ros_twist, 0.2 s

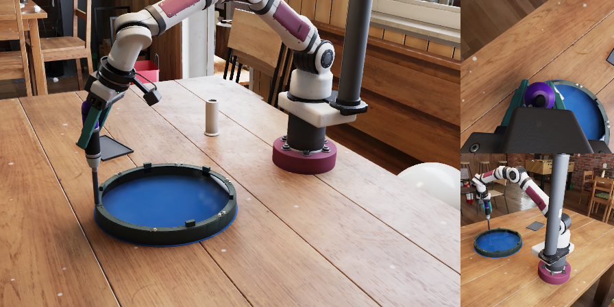R 579 52 184, 32 -31 -90, -69 -72 0, 30. Camera 787 1018 585, -44 -80 -41, -88 47 3

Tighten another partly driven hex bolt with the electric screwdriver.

twist: {linear: {x: 0.000, y: 0.000, z: 0.000}, angular: {x: 0.00, y: 0.00, z: 0.00}}
gripper: {position: 0.000}
